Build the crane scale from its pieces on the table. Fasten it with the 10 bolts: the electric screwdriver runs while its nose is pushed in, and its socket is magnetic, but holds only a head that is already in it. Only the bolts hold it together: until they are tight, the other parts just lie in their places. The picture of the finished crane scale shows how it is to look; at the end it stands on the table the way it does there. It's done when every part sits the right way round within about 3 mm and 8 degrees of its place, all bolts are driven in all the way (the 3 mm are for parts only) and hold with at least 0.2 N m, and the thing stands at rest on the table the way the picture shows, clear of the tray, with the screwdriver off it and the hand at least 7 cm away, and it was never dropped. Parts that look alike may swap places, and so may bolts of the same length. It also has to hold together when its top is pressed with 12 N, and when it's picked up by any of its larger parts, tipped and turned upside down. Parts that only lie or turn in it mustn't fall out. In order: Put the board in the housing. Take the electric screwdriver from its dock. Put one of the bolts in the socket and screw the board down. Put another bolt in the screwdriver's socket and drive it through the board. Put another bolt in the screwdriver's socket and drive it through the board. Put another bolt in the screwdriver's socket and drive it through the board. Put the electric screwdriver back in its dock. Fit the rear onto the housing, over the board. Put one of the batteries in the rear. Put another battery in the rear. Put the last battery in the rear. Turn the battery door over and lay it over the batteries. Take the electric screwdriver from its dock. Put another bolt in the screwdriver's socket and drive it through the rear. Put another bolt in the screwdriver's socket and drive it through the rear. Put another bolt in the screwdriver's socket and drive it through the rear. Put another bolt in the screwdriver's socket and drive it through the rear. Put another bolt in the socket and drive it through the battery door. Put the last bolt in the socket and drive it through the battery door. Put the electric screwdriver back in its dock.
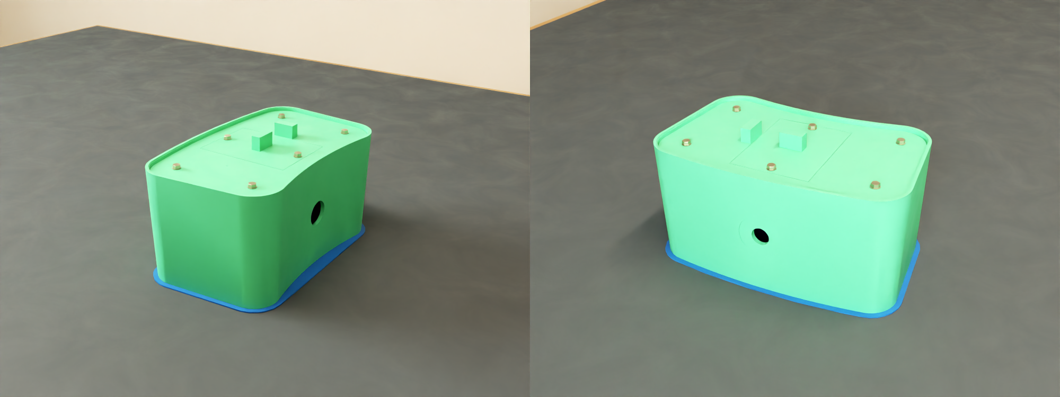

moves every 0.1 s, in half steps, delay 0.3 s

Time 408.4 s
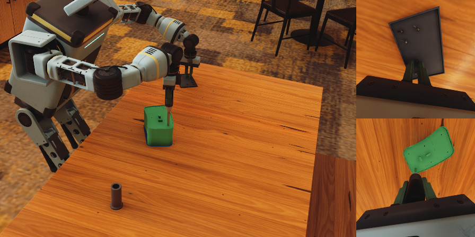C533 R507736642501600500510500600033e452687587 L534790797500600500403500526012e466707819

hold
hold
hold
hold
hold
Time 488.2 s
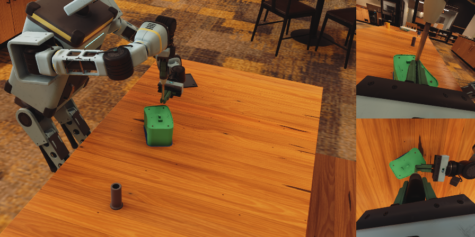C533 R500718669501600501510499599033e459676604 L500753669468514406405499532003e479736787

L500492500493500501500
L498494499489500504500
L499496497487500505500
L499496497488500503500
L500500500492500503500
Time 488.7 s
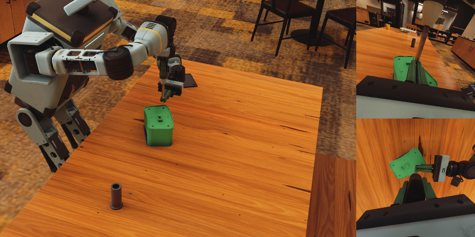C533 R500718669501600501510499599033e459676604 L500752669468511406405500532003e479738787

L500504500
L500506500
L498504499
hold
hold
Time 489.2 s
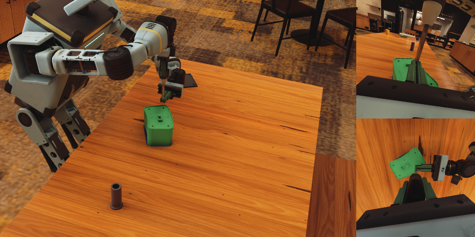C533 R500718669501600500510499599033e459676604 L500753669468505405405500532003e477741786

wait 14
L500500500500500500514
L500500500500500500507
hold
hold
hold
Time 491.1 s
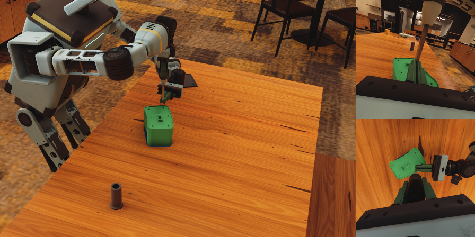C533 R500719669501600501510499599033e459677604 L500753669468505405405500532014e476741786

hold
L501500503
L507500519
L513502537
L519504562503504499500
R498498499 L524504583508510497500
R488498488 L528508594517518493500e515450538
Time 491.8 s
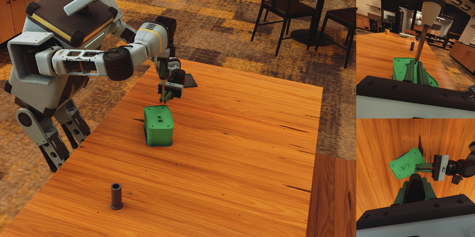C533 R500719669501600501510499599033e459677604 L501753671468505405405500532009e475740788

R475498473 L531514597528526487500
R458500453 L533520598536530482500
R446506441e468502429 L535522599540534477500
R455534454 L537524602543536472500
R477560478 L541524604542538469500
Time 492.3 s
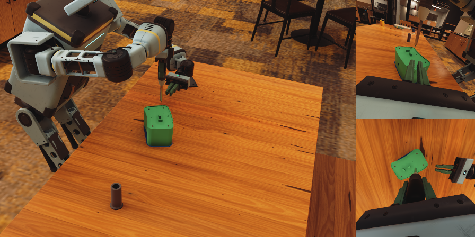C533 R496719665501600501510499599033e457677597 L508755695455522413411500546009e479728796

R494560495 L543524605540540464500
R498546499 L544526606540540459500e522454495
R498522499 L544524606537540456500
R498506499 L547522605535542455500
L547522605532542453500
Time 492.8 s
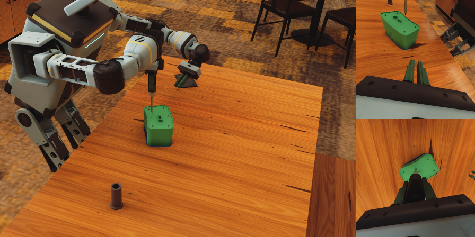C533 R489730657501600501510499599033e453684588 L518762723444564447432501573009e486716796

L552520605526540450500
L552518605521538452500
L552516600515536454500
L551518593512534457500e469476541
L549522588509530462500
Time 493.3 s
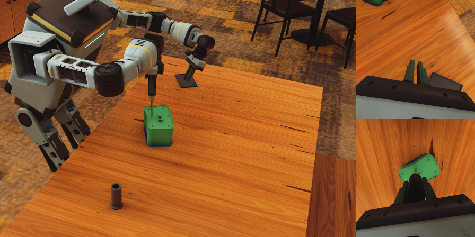C533 R488733657501600501510499599033e453684588 L531768752467593486463501593009e484709802

L540536573505526471500
L528552558502522483500
L515550534502514492500
L506542514
L502526501
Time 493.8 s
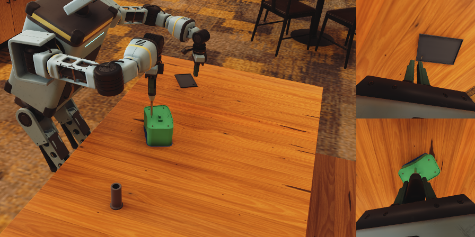C533 R488733657501600501510499599033e453684588 L543775775498600499492500600009e477706810

hold
hold
hold
hold
hold
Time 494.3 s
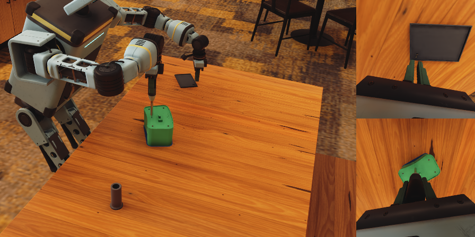C533 R488732657501600501510499599033e453684588 L545782778500600500496500600009e477708809

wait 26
R502500501
R504504502
R501506503
R499504502
R500504500 L491508500500504500500
R500508500 L480518499500510500500
R500510500 L476524499500514500500
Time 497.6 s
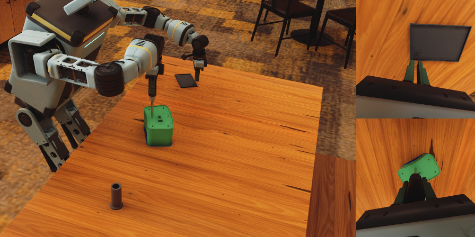C533 R489733657501600500511500599033e453684589 L545782778500600500496500600009e477708809

R500510500 L478526500500512500500
R500510500 L485524499500508500500
R500510500 L494522499
R502508501 L500514500
L502506501
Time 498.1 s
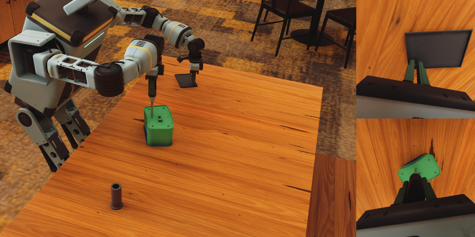C533 R489734657500600500510500599033e453685589 L540788778500600500505500600009e475709811

hold
hold
hold
L500502500
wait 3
R502504501
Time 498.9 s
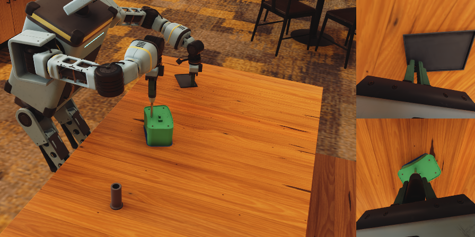C533 R489735657500600500511500599033e453685589 L539790778500600500505500600009e475710811

hold
R504504502
R503504504
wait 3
R500504500
hold
R500504500
hold
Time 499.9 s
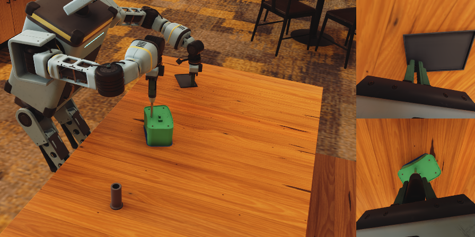C533 R489735657500600500510500599033e454685589 L539790778500600500505500600009e475710811

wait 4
R502504501
hold
R504504502
hold
R504504502
hold
R502504501
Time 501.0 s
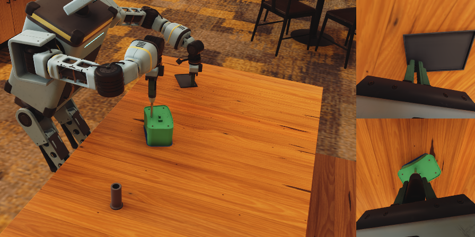C533 R489735657500600500511500599033e454685589 L539790778500600500505500600009e475710811

R500504500
hold
R500504500
hold
hold
hold
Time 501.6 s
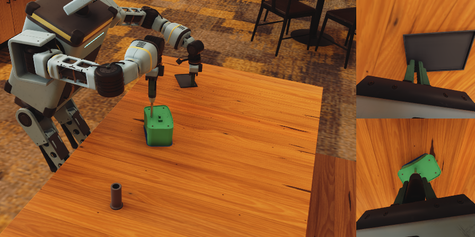C533 R489735657500600500510500599033e453685589 L539790778500600500505500600009e475710811

hold
hold
R501504498
hold
R502504496
R502504496
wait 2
R502504501
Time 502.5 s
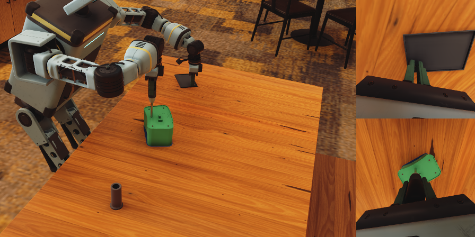C533 R489735657500600501510499599033e453685588 L539790778500600500505500600009e475710811

R501504503
hold
hold
hold
hold
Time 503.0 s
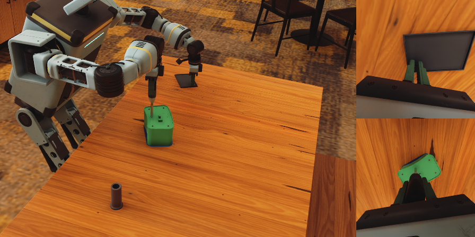C533 R489735657500600500510500599033e453685588 L539790778500600500505500600009e475710811

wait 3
R502506501
R500506500
hold
R501504503
hold
R502506501
hold
R502504501
hold
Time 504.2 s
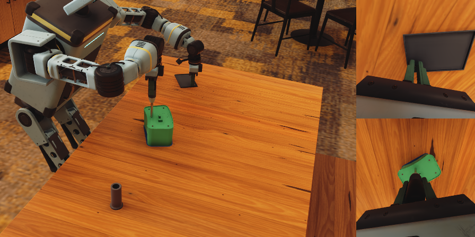C533 R489735657500600500510500599033e453685589 L539790778500600500505500600009e475710811

R500506500
hold
R502506501
R502504501
hold
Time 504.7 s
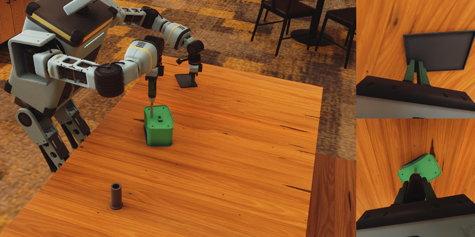C533 R489735657501600500510500599033e453685588 L539790778500600500505500600009e475710811

R501506498
hold
R500504500
R503504499
hold
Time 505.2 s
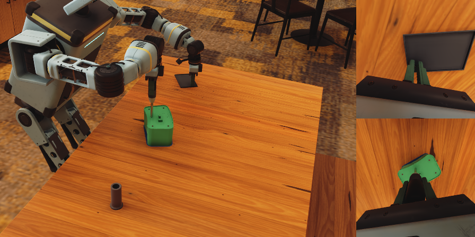C533 R489735657500600500510499599033e453686588 L539790778500600500505500600009e475710811

hold
R501506498
R499506497
R498504499
R500504500
